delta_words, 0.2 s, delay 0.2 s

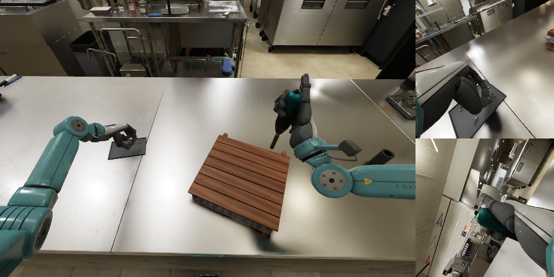R 146 236 352, -81 -40 43, 47 0 88, 0, tips 66 96 78, 20 31 83, 5 25 69. L -299 545 458, 38 93 -5, -18 2 -98, 0, tips 18 -41 105, 19 -54 107, 7 -45 63. Base. Head 0 48. Camera 591, 0 74 67, 100 0 0

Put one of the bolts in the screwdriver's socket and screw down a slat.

R left 82 up 11 near 7 tipnear 1 ccw 7t498500502i501500489m501504491 L right 26 up 16 near 30 tipnear 2 ccw 2 tipright 17t500495497i501505497m500500500 B500500500
